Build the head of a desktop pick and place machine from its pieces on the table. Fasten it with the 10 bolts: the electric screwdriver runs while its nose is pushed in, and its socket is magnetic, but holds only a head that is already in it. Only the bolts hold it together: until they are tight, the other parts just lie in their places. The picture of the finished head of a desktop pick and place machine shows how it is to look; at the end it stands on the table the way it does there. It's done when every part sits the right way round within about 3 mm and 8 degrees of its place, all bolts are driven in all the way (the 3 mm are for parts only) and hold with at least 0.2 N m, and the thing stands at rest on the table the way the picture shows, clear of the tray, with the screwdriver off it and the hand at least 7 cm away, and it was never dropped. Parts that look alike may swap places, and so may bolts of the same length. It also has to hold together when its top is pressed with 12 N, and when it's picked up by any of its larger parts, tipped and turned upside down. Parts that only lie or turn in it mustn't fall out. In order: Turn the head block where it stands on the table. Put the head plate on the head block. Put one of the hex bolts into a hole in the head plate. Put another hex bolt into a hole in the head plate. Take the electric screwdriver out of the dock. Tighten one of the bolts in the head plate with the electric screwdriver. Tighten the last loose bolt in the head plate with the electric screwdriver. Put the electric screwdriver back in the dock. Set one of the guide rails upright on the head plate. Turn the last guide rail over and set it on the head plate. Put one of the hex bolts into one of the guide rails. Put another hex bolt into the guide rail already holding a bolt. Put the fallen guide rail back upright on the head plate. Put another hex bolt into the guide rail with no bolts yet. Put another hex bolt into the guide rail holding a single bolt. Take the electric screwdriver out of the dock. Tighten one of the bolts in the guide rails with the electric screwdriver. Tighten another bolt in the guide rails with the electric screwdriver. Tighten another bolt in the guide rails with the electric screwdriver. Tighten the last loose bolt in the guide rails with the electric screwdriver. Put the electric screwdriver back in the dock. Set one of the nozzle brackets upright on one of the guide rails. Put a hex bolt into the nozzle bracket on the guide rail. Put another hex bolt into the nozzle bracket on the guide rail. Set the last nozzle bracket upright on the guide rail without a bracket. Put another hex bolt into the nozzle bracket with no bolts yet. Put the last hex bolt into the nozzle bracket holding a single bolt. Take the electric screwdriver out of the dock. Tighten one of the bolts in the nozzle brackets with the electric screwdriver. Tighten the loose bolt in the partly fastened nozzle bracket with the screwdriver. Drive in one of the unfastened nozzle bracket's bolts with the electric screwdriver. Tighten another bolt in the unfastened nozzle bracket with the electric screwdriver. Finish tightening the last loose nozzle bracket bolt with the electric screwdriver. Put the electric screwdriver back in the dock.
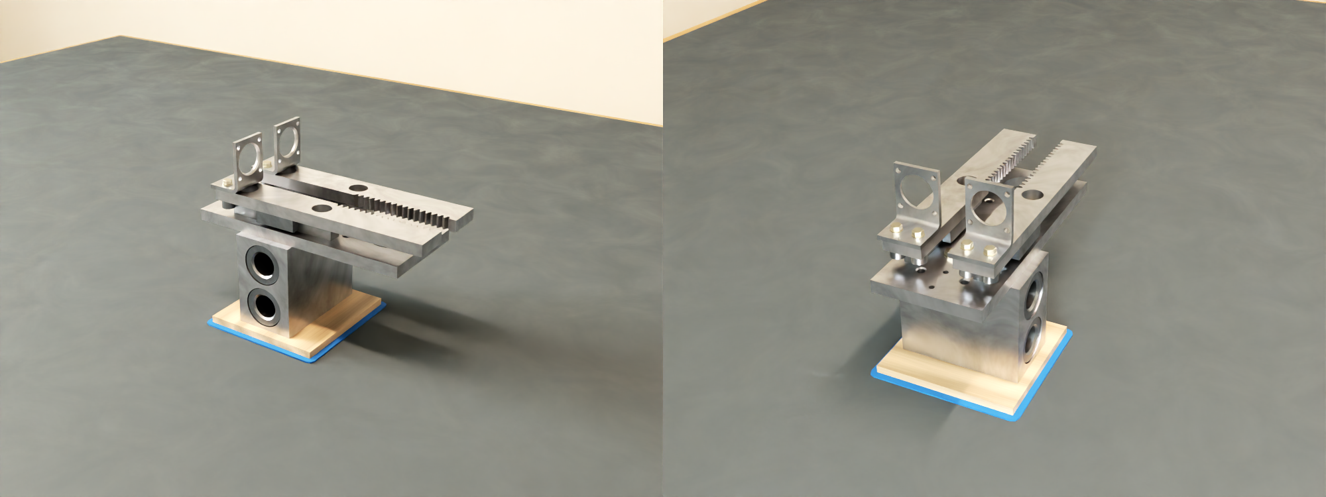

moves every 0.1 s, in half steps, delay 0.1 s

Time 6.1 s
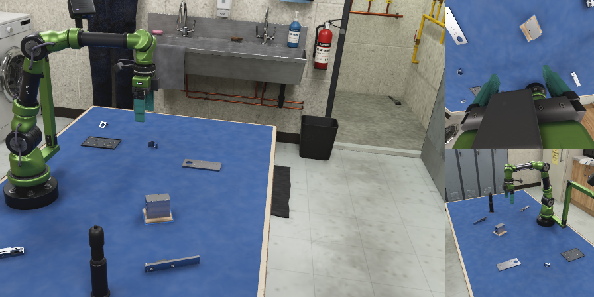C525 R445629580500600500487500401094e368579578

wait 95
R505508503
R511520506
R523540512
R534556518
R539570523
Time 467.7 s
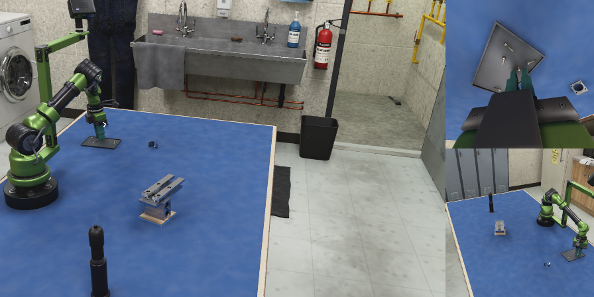C525 R377707701509599507439500579011e388612630

hold
hold
hold
hold
hold
hold
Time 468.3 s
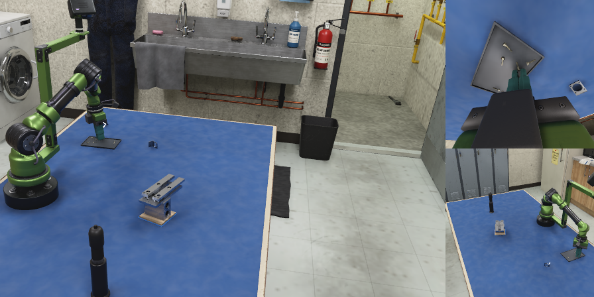C525 R376707701509599507439499579005e388612631

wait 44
R500502498
R502490498e505498495
R505476495500502498500
R531468481496508491500
R558472464493516483500
R582482451492522479500
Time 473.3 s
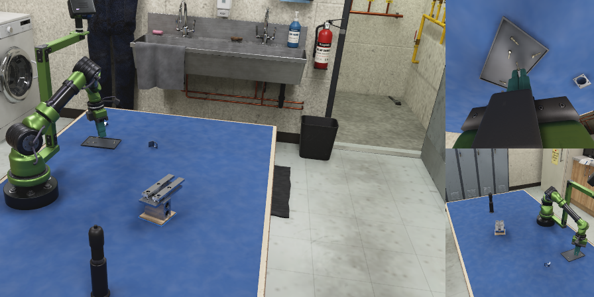C525 R381702698514599505442504581005e388610628

R590490443491524475500
R592494439491526475500
R587496435491526475500
R585498436491524473500
R585498436491524473500
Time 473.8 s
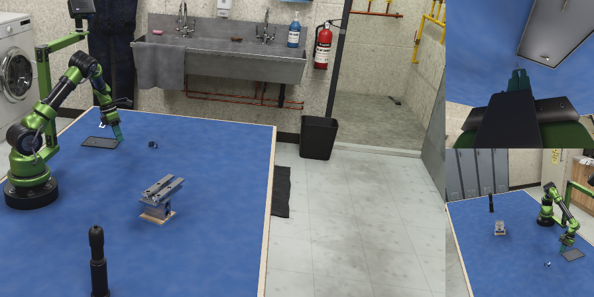C525 R407700680537592490468523592005e386602622

R582498430493524475500e505492487
R577494427494524473500
R574492424492524473500
R572490422492524473500
R572488420494522473500
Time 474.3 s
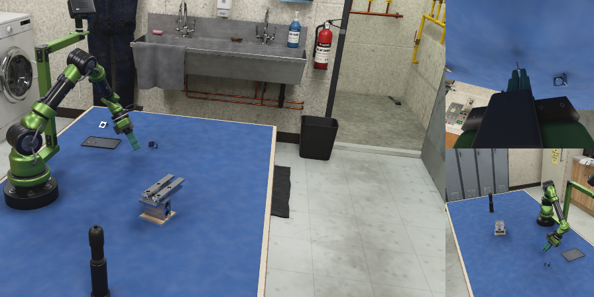C525 R428698660554580474497533594005e387600618

R572484420494522473500
R569480419495522475500
R563478416495522475500
R556476413494520473500
R552474412496520470500
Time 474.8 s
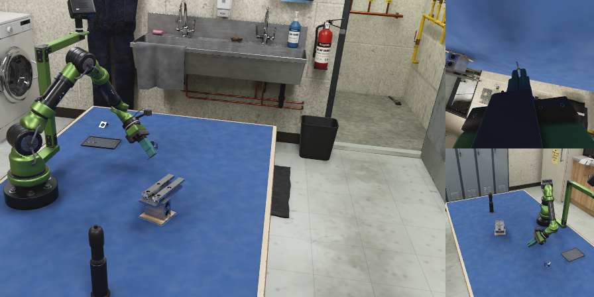C525 R445694639564565460522535591005e387598616

R549470410496520470500e507492482
R547466409496518472500
R543464408496518472500
R534462407496518472500
R530462406496518472500
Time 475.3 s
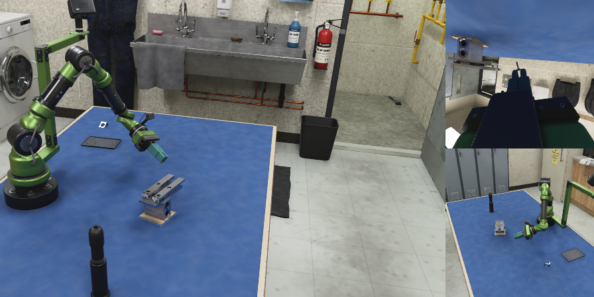C525 R458684612571543444548528583005e388595610

R528466407496516472500
R523468403496516470500
R517468401496514470500
R512470400496514470500
R508472398496514470500
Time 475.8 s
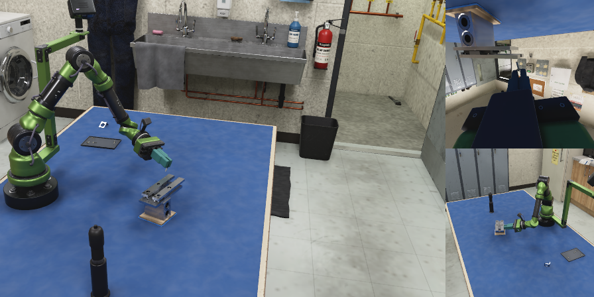C525 R464675588572523434564516575005e389594607

R503478404496512472500
R498486409497512474500e523510485
R496500429498508478500
R495514454499506486500
R498518478499504494500
